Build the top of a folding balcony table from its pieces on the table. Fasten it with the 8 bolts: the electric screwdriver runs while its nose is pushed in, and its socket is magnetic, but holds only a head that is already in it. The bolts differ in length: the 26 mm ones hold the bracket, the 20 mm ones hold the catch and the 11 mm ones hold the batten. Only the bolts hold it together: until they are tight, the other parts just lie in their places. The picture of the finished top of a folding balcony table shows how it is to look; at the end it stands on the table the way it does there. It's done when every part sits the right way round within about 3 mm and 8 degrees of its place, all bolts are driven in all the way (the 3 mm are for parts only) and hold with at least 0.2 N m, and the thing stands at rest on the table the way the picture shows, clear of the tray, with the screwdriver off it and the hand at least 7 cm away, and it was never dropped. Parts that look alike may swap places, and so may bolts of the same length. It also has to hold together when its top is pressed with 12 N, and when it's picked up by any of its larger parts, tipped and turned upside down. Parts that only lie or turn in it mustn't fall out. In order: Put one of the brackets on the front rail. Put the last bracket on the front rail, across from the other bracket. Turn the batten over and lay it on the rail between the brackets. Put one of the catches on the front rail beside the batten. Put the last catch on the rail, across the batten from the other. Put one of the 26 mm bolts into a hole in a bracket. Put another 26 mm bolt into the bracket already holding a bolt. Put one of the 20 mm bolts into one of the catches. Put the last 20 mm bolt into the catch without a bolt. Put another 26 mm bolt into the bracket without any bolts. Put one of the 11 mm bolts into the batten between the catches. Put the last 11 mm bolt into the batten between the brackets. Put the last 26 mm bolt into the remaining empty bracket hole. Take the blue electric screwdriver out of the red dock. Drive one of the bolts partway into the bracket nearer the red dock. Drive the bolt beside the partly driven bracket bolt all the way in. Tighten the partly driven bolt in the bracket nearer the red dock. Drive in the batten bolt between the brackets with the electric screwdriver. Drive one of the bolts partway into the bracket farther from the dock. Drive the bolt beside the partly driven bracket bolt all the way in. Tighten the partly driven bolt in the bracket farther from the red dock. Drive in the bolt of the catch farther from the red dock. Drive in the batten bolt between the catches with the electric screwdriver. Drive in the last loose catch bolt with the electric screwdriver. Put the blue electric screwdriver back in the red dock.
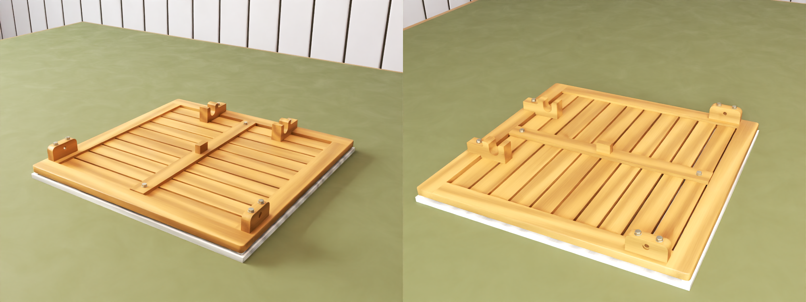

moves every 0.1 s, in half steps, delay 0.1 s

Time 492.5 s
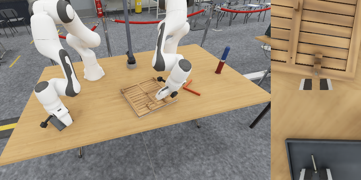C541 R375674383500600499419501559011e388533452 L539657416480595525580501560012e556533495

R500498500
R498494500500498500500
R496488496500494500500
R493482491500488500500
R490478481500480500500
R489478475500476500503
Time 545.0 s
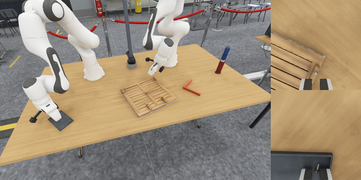C541 R355674392499600499419500558011e375532457 L527656483473594520560500580012e561512533

hold
R500500500
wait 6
R500500500500500500489
hold
hold
hold
hold
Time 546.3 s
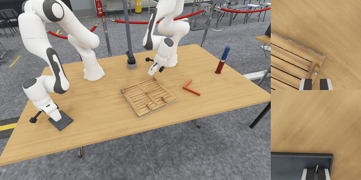C541 R355674392499600499419500558006e374532457 L527656483473594520560500580012e561512533

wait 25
R500498500
R502496502
R506494501
R510496503
R515500505
R513502505
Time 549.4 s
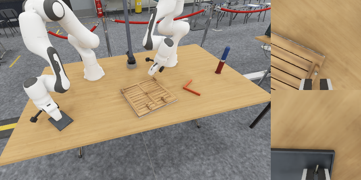C541 R356673393499600499419500558006e375531458 L527656483473594520560500580012e561512533

R510502503
hold
R502502500
hold
R500504500
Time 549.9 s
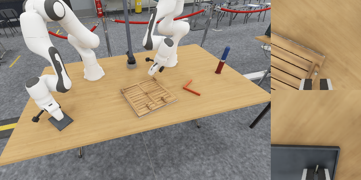C541 R358673393499600499419500558006e376531458 L527656483473594520560500580012e561512533

hold
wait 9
R500500500500500500514
R500500500500500500505
hold
hold
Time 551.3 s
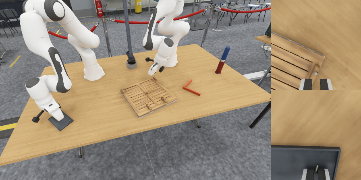C541 R358674393499600499419500558008e376531457 L527656483473594520560500580012e561512533

hold
R500498500
R502496500
R500490496500504500500
R495484494500510500500
R489480489500522500500
